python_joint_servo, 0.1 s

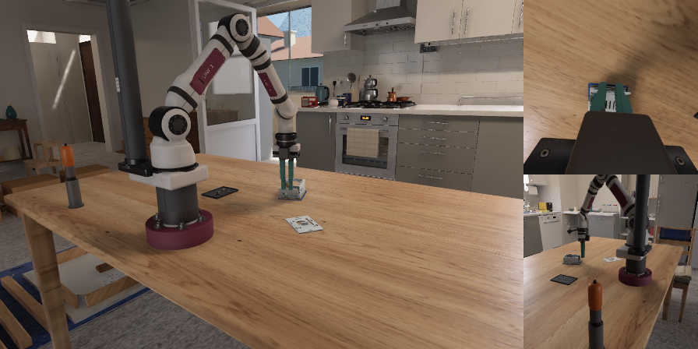R joints 12 36 111 -7 37 135, 377 -73 54, 3 1 -100, -38 93 0, 13. Camera -507 -701 372, 74 62 -25, 63 -77 -3
arm.servo_j([0.203, 0.629, 1.937, -0.128, 0.643, 2.358])
arm.gripper.move(0.013)

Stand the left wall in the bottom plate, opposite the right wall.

arm.servo_j([0.222, 0.605, 1.985, 0.002, 0.540, 2.276])
arm.gripper.move(0.009)
